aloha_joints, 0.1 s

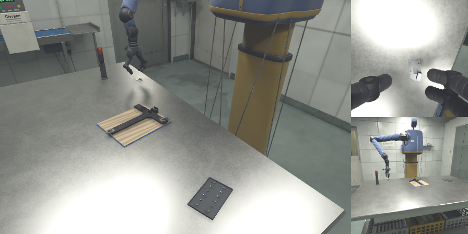R joints 60 80 -107 111 -47 -20 -77, 426 -574 65, -1 0 -100, -98 -19 1, 53, tips 0 -39 165, 15 37 165, -15 37 165. Torso joints 940. Base. Camera 1068 824 669, -48 -69 -54, -82 57 0
[1.046, 1.395, -1.865, 1.935, -0.823, -0.350, -1.344, 0.35, 0.000, -0.039, 0.165, 0.015, 0.037, 0.165, -0.015, 0.037, 0.165, 0.940, 0.000, 0.000, 0.000]

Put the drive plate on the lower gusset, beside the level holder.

[1.058, 1.383, -1.917, 1.939, -0.779, -0.372, -1.080, 0.26, 0.000, -0.032, 0.158, 0.015, 0.028, 0.160, -0.015, 0.032, 0.160, 0.937, 0.000, 0.000, 0.000]
